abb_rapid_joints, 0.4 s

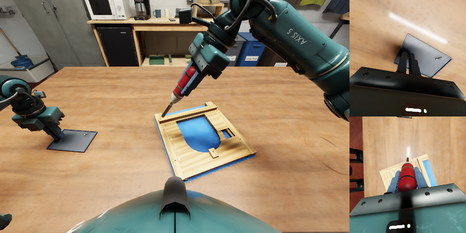R joints 89 31 -61 101 -76 89 -30, 430 -26 234, 0 50 -86, 97 19 11, 34. L joints 44 74 -40 98 -101 96 -153, 420 449 27, 0 1 -100, 16 -99 0, 8. Torso joints 253. Base. Head 0 44. Camera 112 0 425, 72 0 -69, 0 -100 0
T_ROB_R: MoveAbsJ [88.8,31.2,-61.1,101.3,-75.8,89.3,-29.6], vmax, fine, tool0;
T_ROB_R: g_MoveTo 34.3;
T_ROB_L: MoveAbsJ [43.6,73.7,-40.0,97.7,-101.2,96.0,-152.7], vmax, fine, tool0;
T_ROB_L: g_MoveTo 7.9;
Set_torso [252.9];
Set_base [0.0,0.0,0.0];
Set_head [0.1,44.0];

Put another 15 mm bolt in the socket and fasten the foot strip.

T_ROB_R: MoveAbsJ [88.9,31.3,-61.0,101.3,-75.8,89.3,-29.6], vmax, fine, tool0;
T_ROB_R: g_MoveTo 0.3;
T_ROB_L: MoveAbsJ [41.9,74.1,-40.5,97.9,-101.5,93.7,-152.5], vmax, fine, tool0;
T_ROB_L: g_MoveTo 17.9;
